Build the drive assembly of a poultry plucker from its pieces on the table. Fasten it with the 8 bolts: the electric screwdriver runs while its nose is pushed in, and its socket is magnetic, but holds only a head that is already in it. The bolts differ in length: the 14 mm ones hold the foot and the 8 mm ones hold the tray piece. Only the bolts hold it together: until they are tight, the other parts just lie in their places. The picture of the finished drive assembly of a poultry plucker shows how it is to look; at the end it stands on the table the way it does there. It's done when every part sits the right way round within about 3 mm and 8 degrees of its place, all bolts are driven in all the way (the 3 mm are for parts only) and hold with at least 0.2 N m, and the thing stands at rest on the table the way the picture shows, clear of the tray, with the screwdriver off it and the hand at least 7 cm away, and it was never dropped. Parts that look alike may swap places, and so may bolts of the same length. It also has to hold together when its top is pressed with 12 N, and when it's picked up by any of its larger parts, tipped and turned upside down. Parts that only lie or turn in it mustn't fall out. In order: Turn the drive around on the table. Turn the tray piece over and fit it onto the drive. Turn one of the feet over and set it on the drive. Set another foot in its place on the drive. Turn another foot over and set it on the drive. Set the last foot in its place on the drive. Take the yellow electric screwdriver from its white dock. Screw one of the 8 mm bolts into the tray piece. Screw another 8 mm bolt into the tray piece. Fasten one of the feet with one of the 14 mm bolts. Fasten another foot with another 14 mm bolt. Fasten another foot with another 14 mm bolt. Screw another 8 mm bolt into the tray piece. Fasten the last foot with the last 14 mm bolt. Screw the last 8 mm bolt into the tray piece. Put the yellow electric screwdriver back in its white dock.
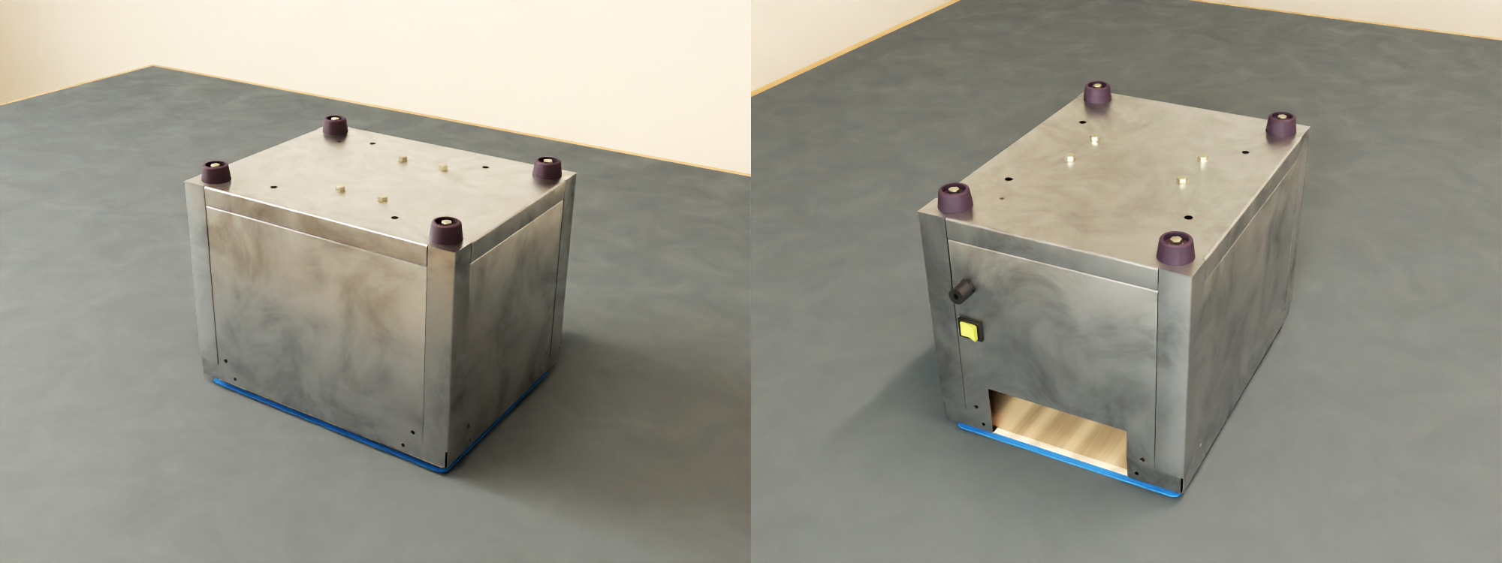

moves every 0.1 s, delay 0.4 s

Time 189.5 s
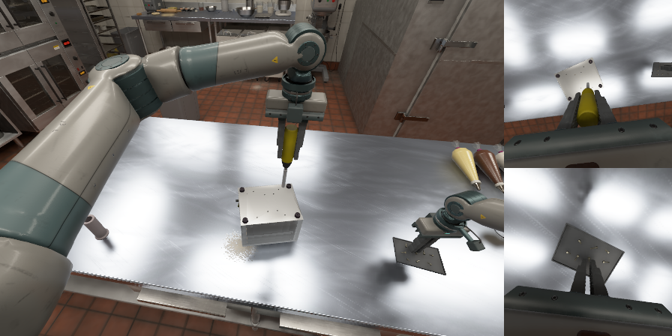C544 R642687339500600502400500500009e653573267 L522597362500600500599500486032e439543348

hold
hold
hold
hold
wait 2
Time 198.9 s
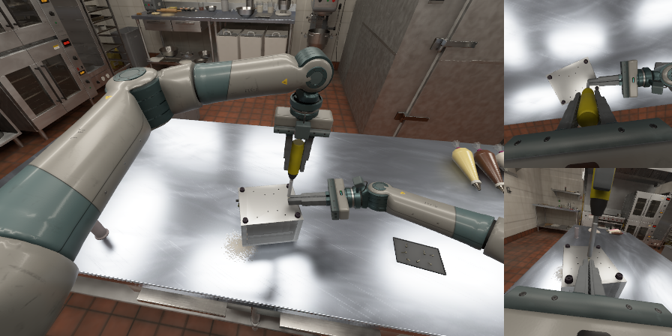C544 R528643360404525514515500599002e635595284 L527607360500600500599500485032e443549348

L497500497500523500500
L498499497500523500500
L500499498500523500500
L501500499500524500500
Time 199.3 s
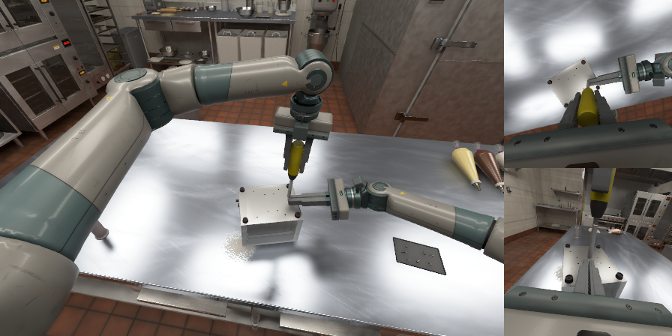C544 R528643360404525514515500599002e635595284 L527608360500600500595500468032e443549348

L500500500500524500500
hold
L498499499500502500500
L498499499500484500500
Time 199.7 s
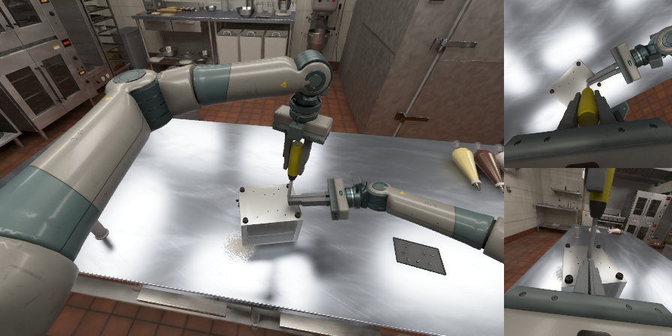C544 R528643360404525514515500599002e635595284 L527608360501600500583500444032e443550348

L498499499500468500500
L499499499500457500500
L499499499500451500500
L499499499500448500500
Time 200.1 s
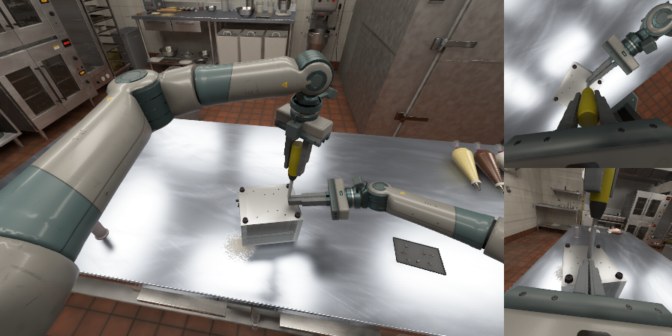C544 R528643360404525514515500599001e635595284 L527608360500600500574500433032e443550348

L499499499501447500500
L499499499501447500500
L499499499501447500500
L498499499500455500500
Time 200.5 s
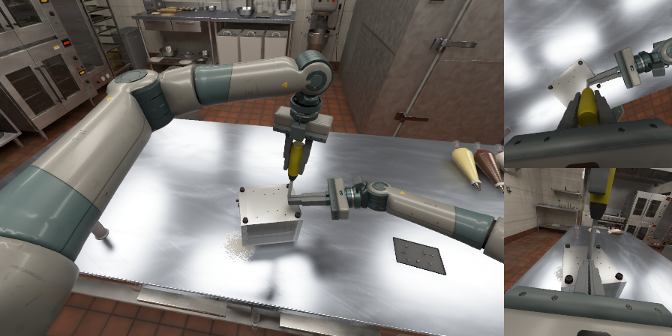C544 R528643360404525514515500599001e635595284 L527608360500600500596500474032e443550348

L498499499500470500500
hold
hold
hold
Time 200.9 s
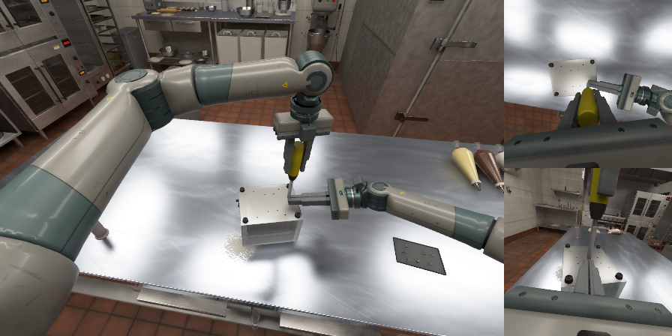C544 R528643360404525514515500599001e635595284 L527608360500600500595500532032e444549348

hold
hold
L499499499500504500500
L499498499500515500500
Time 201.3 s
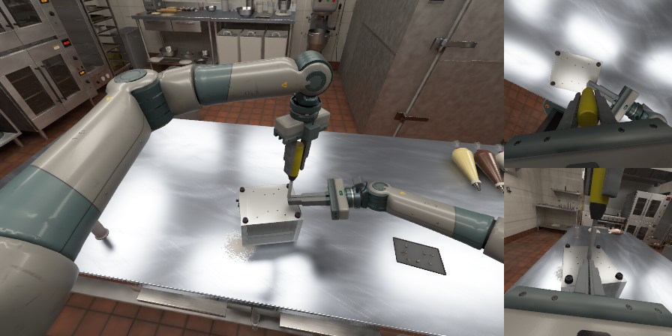C544 R528643360404525514515500599001e635595284 L527608360500600500587500549032e443549348

L499498499501526500500
L499498498501534500500
L498498498501538500500
L498498499500539500500
